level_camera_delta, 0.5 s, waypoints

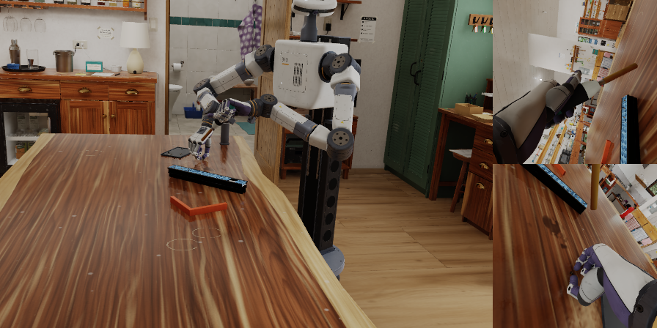R -158 574 2020, -1 100 -2, -55 -3 -84, 3, tips 18 34 107, 18 60 108, 7 43 74, -10 41 66, -22 39 59. L -87 376 1827, -49 54 -69, 82 54 -16, 0, tips 66 -95 78, 21 -32 81, 6 -27 66, -11 -25 59, -27 -27 54. Base. Camera 574, 1 28 96, 100 -5 0

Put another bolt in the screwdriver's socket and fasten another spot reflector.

R500505499500500500499t500500500i500500500m499500500r500500500l500500500 L500499500501500500500t498500502i500501495m500497495r499497496l501499499
